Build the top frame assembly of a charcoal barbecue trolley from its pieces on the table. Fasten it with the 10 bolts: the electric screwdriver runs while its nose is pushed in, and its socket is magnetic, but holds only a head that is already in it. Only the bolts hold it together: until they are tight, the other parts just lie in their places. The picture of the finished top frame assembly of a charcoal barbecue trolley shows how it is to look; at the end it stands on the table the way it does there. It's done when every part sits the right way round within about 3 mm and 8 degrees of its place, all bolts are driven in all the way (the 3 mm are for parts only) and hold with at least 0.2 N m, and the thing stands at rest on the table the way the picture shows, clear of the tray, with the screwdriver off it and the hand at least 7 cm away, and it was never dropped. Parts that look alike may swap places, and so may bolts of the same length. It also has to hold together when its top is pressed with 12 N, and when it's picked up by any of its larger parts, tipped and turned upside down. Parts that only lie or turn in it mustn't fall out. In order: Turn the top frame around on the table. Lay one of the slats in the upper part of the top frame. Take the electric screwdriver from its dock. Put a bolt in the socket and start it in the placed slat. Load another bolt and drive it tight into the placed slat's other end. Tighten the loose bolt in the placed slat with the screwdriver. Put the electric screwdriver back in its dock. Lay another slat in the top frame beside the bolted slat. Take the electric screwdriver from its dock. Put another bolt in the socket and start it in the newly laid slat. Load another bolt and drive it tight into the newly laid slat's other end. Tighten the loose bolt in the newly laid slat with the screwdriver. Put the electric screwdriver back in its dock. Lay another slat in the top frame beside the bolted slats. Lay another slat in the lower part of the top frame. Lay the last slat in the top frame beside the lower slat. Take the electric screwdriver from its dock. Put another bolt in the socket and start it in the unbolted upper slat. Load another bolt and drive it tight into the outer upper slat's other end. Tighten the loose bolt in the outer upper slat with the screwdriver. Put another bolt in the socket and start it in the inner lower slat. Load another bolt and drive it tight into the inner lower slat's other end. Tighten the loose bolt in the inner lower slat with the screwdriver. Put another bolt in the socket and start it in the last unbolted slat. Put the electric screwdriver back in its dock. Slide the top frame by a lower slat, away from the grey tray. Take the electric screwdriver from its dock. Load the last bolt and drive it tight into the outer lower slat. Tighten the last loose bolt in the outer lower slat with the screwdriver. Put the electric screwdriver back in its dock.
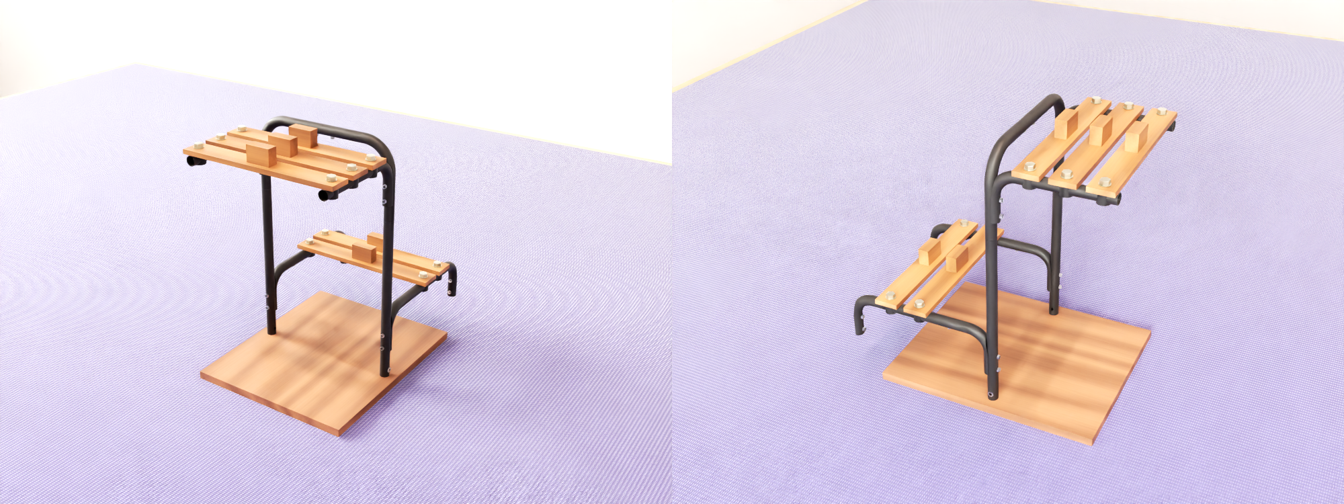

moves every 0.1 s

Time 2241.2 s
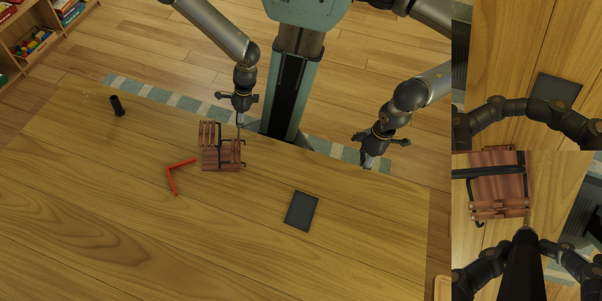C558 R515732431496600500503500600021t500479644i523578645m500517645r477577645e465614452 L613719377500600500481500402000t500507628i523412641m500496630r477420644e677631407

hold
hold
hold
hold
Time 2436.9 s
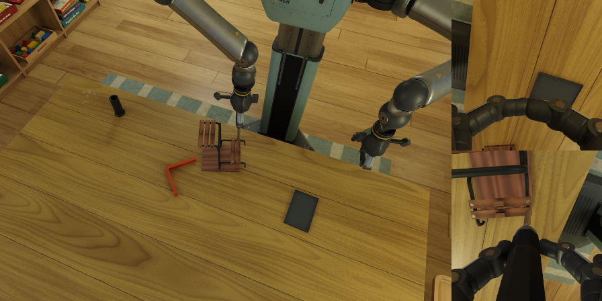C558 R515732430497600499502501600021t500479644i523578645m500517645r477577645e463616453 L613719377500600500481500402000t500507628i523412641m500496630r477420644e677631407

hold
hold
R500498502
R500497502
R500497501
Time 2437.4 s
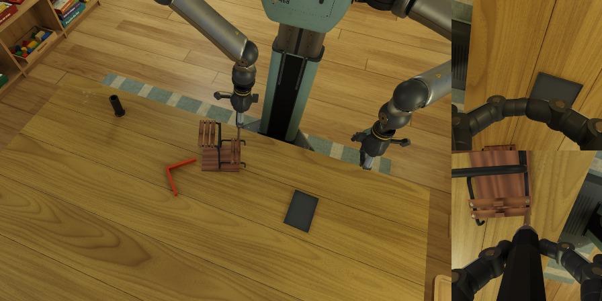C558 R515732431497600499502501600021t500478644i523578645m500517645r477577645e463615453 L613719377500600500481500402000t500507628i523412641m500496630r477420644e677631407

R500497501
R500499502
R500501502
R500501502
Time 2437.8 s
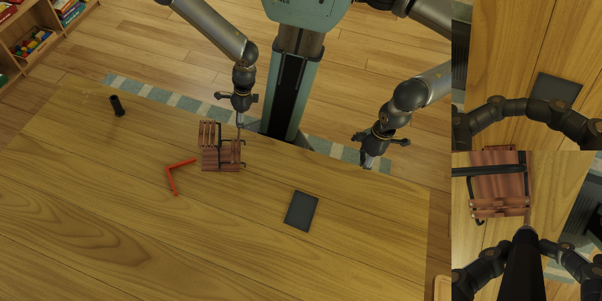C558 R516732431497600499502501600021t500478644i523578645m500517645r477577645e463616453 L613719377500600500481500402000t500507628i523412641m500496630r477420644e677631407

hold
hold
hold
hold
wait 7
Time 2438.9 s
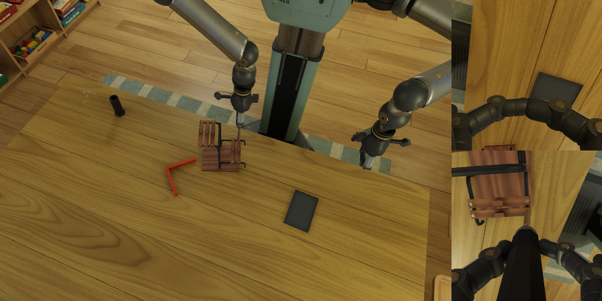C558 R516732431497600499502501600021t500478644i523578645m500517645r477577645e463616453 L613719377500600500481500402000t500507628i523412641m500496630r477420644e677631407

R499500501e502499498
hold
R500501501
hold
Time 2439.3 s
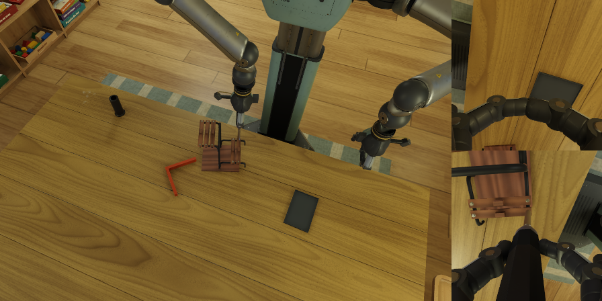C558 R516732431497600499502501600021t500479644i523578645m500517645r477577645e463615453 L613719377500600500481500402000t500507627i523412641m500496630r477420644e677630407

hold
hold
hold
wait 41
R499502502
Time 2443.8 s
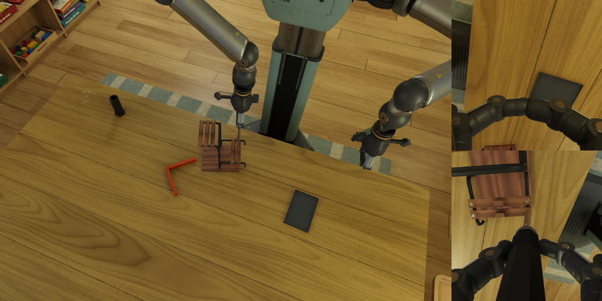C558 R516732431497600499502501600021t500479644i523578645m500517645r477577645e463615453 L613719377500600500481500402000t500507628i523412641m500496630r477420644e677630407

R499504502
R500505502m500472487
hold
hold
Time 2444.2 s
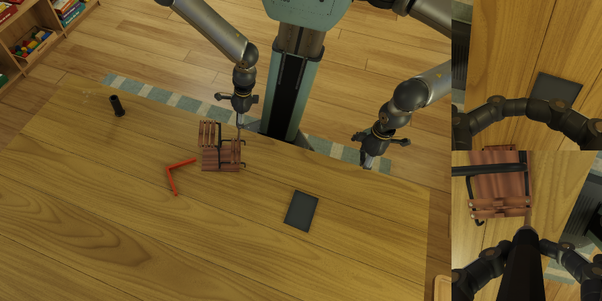C558 R516733431497600499502501600021t500479644i523578645m500518645r477577645e463616452 L613719377500600500481500402000t500507628i523412641m500496630r477420644e677630407

hold
hold
hold
R499502502
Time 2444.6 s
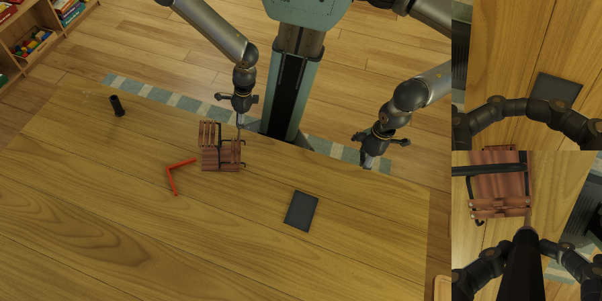C558 R516733431497600499502501600021t500479644i523578645m500518645r477577645e463616452 L613719377500600500481500402000t500507628i523412641m500496630r477420644e677630407

hold
hold
hold
hold
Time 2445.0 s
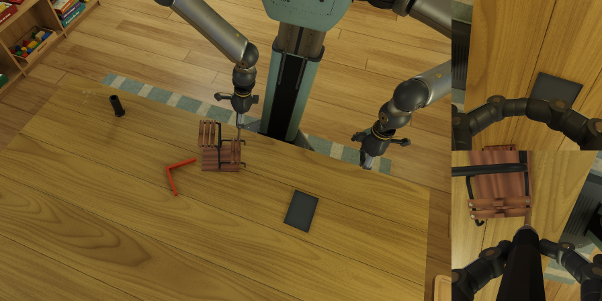C558 R516733430497600499502501600021t500479644i523578645m500518645r477577645e463616452 L613719377500600500481500402000t500507627i523412641m500496630r477420644e677630407

hold
hold
R499500502
R500498502
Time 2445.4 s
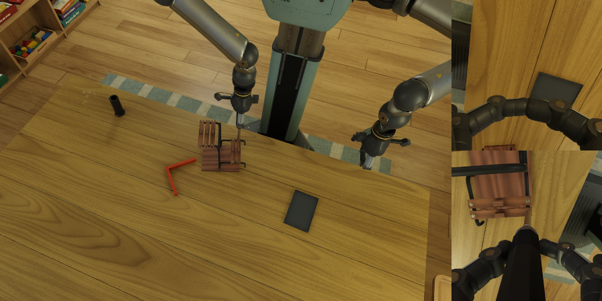C558 R516733430497600499502501600021t500479644i523578645m500518645r477577645e463616453 L613719377500600500481500402000t500507628i523412641m500496630r477420644e677630407

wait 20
Rm500472486
hold
hold
hold
hold
hold
hold
hold
hold
hold
hold
hold
hold
hold
hold
hold
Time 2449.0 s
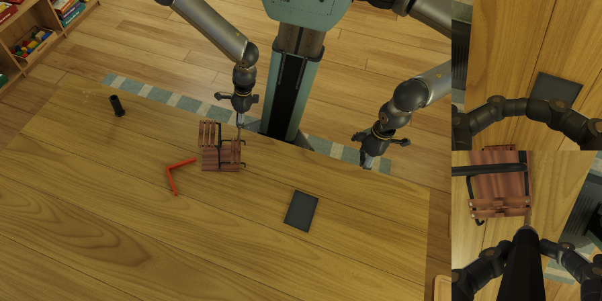C558 R516733431497600499502501600021t500479644i523578645m500518645r477577645e463615453 L613719377500600500481500402000t500507628i523412641m500496630r477420644e677630407

R500503503499500501500
R502507504498500502500
R503510504497500503500
R503511504497500503500
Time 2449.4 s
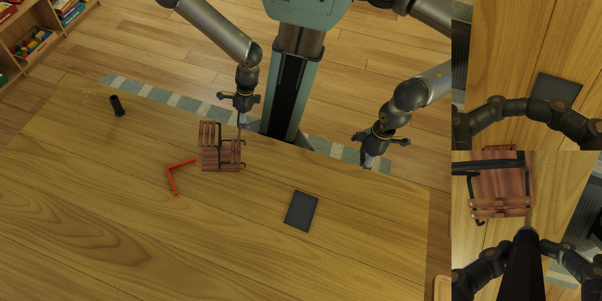C558 R517734431494600496502504600021t500479644i523578645m500518644r477577645e465616451 L613719377500600500481500402000t500507627i523412641m500496630r477420644e677630407

R502515504497500503500m500472487
R501519504498500503500
R499519503499501502500
R497519502
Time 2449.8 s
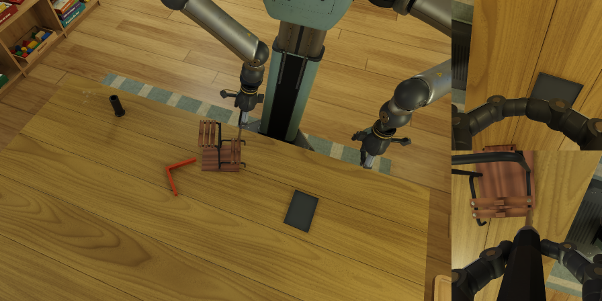C558 R518734432490599493502507600021t500480643i523578645m500519644r477577645e469617448 L614719378499600500481500402000t500507627i523412641m500496630r477420644e676630407

R496519502500500500500
R495519502
hold
hold
